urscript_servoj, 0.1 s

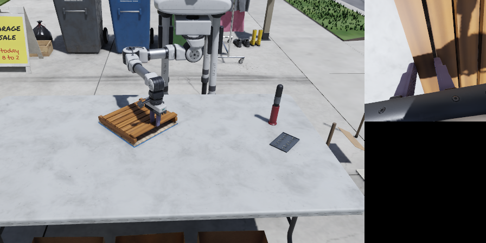R joints 82 91 -91 111 -91 93 76, 645 -220 833, -5 -5 -100, -74 -67 7, 32. Torso joints 579. Base. Camera 2020 -190 1727, -84 7 -54, 6 100 2
servoj([1.4323, 1.5820, -1.5889, 1.9358, -1.5845, 1.6206, 1.3328])
rq_move(181)
set_torso([0.579])
set_base([0.000, 0.000, 0.0000])

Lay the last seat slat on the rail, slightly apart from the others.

servoj([1.4351, 1.5785, -1.5944, 1.9356, -1.5900, 1.6166, 1.3300])
rq_move(209)
set_base([0.000, 0.000, 0.0001])
